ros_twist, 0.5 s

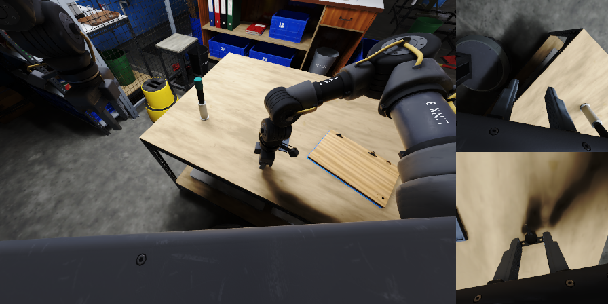R 422 -162 34, 0 0 -100, -97 26 0, 32. L 448 291 276, 0 1 -100, 100 -6 0, 40. Base. Camera 120 -3 591, 54 -3 -84, -5 -100 0

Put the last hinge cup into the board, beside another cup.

right_twist: {linear: {x: -0.012, y: -0.177, z: 0.049}, angular: {x: 0.00, y: 0.01, z: 0.35}}
right_gripper: {position: 0.001}
left_twist: {linear: {x: 0.000, y: 0.000, z: 0.000}, angular: {x: 0.00, y: 0.00, z: 0.00}}
left_gripper: {position: 0.040}
cmd_vel: {linear: {x: 0.000, y: 0.000}, angular: {z: 0.000}}
